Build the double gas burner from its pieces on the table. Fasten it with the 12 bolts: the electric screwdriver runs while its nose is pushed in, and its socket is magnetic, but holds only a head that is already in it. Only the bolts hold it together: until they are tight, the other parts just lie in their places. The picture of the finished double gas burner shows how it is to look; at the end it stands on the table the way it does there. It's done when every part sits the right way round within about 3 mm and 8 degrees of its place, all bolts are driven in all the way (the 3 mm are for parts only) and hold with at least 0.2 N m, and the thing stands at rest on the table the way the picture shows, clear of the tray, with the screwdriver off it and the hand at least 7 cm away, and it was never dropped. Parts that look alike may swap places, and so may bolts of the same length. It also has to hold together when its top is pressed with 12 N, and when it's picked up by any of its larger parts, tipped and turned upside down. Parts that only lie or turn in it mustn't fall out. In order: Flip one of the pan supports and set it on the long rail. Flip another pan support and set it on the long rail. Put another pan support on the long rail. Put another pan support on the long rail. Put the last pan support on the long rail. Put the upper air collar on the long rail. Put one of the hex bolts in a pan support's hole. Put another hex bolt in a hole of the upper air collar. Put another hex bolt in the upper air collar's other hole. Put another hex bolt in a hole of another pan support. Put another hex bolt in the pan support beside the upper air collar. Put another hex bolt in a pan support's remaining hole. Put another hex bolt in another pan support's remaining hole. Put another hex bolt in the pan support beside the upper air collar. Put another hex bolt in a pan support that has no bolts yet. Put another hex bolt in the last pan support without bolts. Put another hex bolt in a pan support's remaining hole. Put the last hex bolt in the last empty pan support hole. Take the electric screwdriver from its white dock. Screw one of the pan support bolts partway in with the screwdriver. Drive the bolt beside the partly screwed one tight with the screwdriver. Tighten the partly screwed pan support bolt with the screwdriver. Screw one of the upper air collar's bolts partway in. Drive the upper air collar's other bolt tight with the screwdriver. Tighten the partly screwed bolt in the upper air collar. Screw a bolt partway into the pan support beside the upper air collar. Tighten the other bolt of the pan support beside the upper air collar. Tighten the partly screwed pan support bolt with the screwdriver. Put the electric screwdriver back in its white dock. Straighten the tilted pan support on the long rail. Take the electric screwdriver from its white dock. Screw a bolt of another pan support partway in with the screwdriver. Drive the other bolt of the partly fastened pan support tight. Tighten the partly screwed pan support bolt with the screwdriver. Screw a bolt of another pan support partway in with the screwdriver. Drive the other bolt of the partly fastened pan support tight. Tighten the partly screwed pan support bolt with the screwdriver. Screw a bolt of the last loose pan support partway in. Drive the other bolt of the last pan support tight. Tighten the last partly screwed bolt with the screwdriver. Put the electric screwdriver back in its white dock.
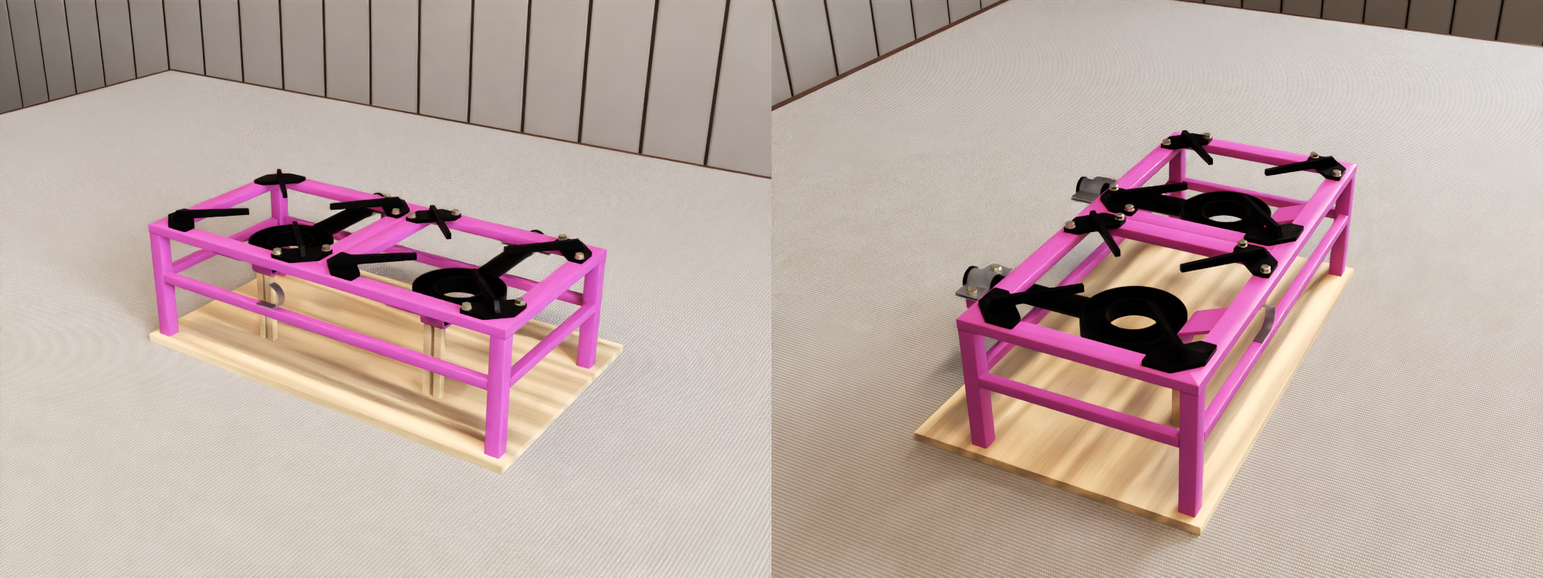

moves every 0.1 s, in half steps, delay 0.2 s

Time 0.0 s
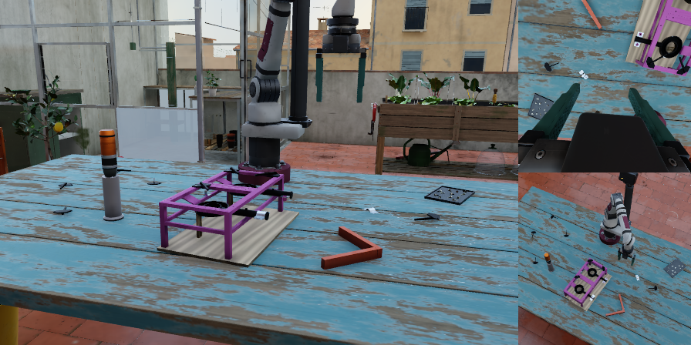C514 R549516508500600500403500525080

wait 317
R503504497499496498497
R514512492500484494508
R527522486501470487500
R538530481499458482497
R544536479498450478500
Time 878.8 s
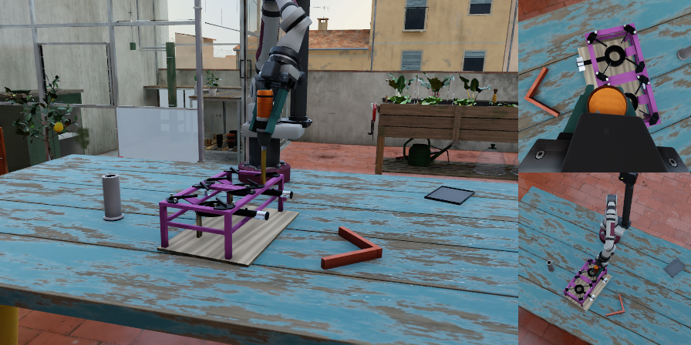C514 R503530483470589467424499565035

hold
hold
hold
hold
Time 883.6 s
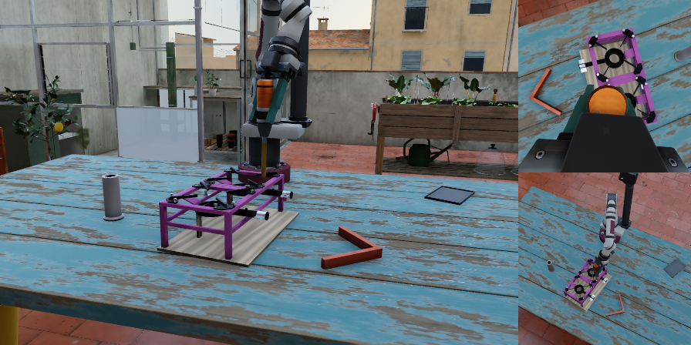C514 R503525482471589466424499565035

R458498470500486500500
R459500472500486500500
R467504480498488501500
R480504489498492501500
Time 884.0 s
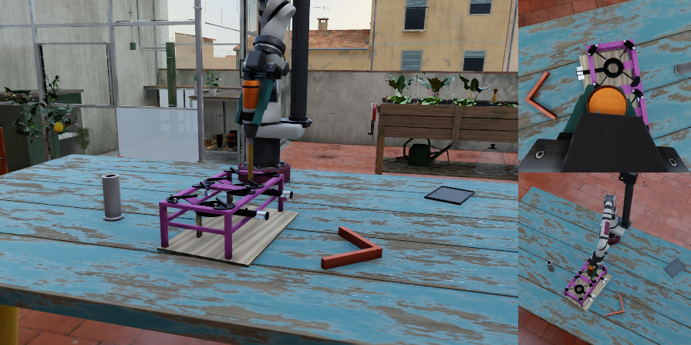C514 R495525477474590464418499558035

hold
hold
hold
R500498500
hold
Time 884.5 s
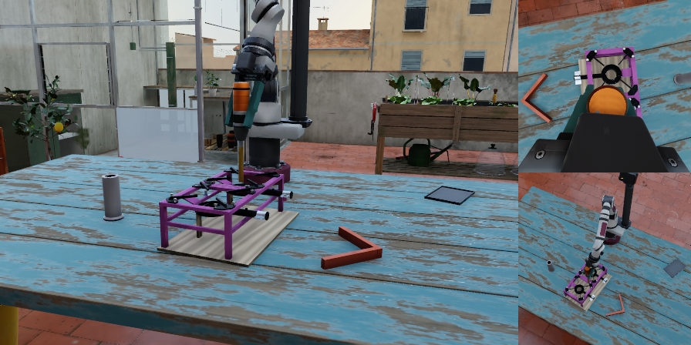C514 R492526475476590463416500554035

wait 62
R504500501
R511500503
R514502506
R514504504
R509502504
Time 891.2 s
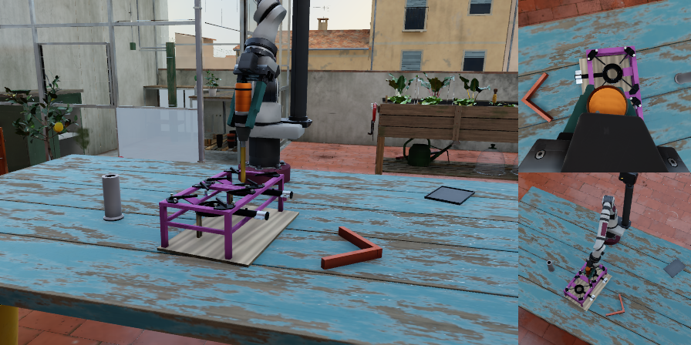C514 R493526475476589463416500554035

R505502503
R502502501
hold
hold
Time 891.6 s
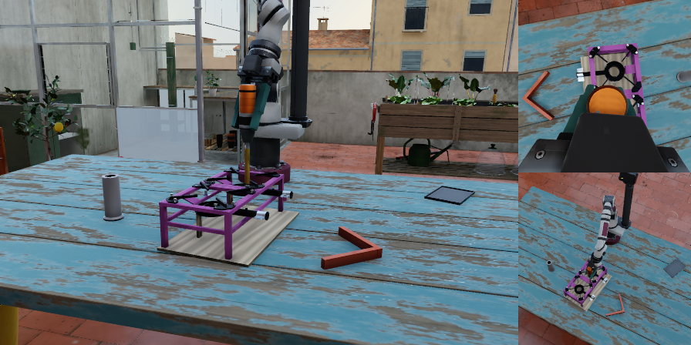C514 R495527476476589462416500554035

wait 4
R498498501
hold
R500498500
hold
hold
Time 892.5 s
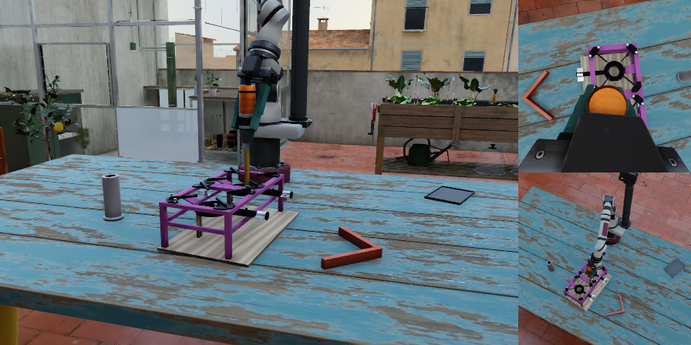C514 R495528476476590463416500554035

hold
R500500500
R500504500
R501504502
R499502502
R498504501
R498504499
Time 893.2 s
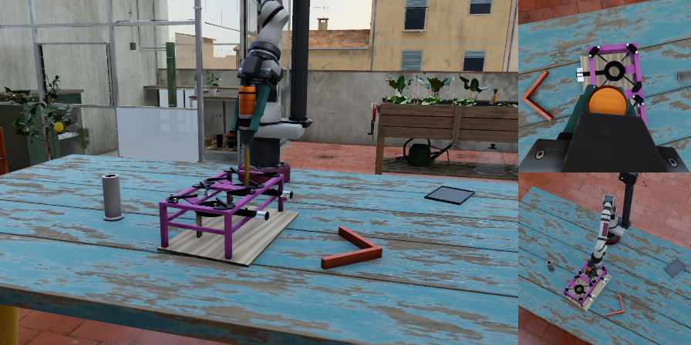C514 R495528476476589463416499554035

R498504501
hold
hold
hold
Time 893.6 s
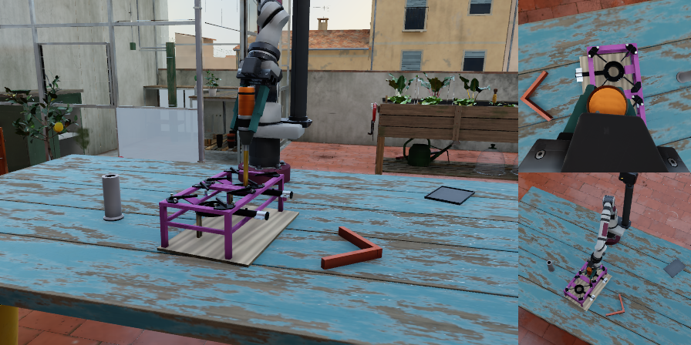C514 R494528476475589463416499554035

hold
hold
hold
hold
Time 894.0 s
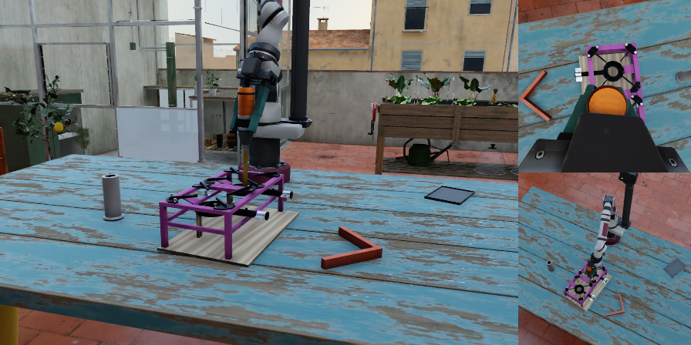C514 R494528476475589463416499554035

R501500498
hold
hold
R502500499
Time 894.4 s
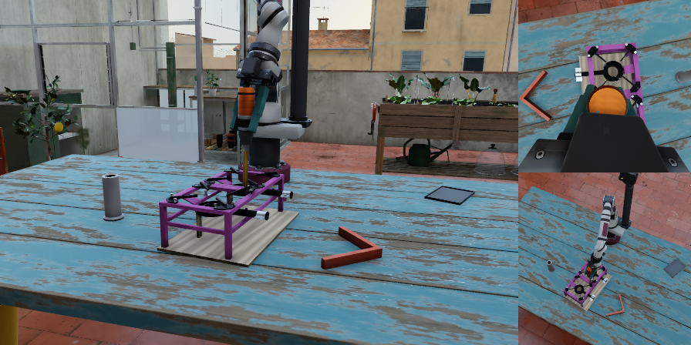C514 R494528476475589463416499554035

R502500501
hold
R501502502
hold
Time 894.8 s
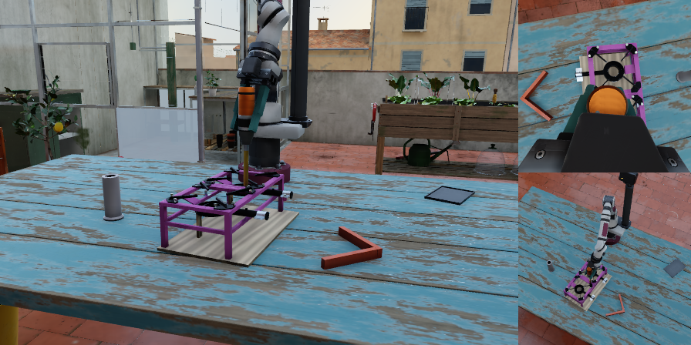C514 R494528476475589463416499554035

R498502501
hold
R498504499
hold
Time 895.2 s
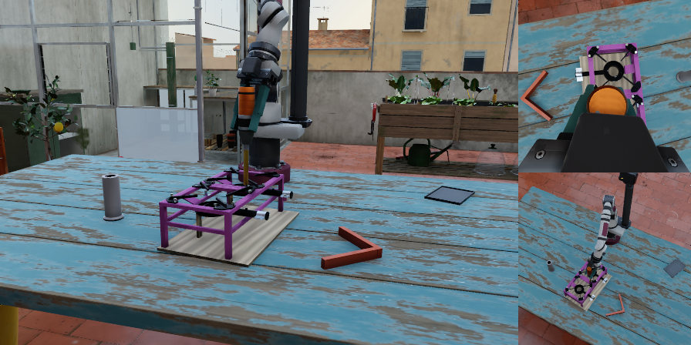C514 R494528476476589462416499554035

R499502496
hold
R502504499
R502504501
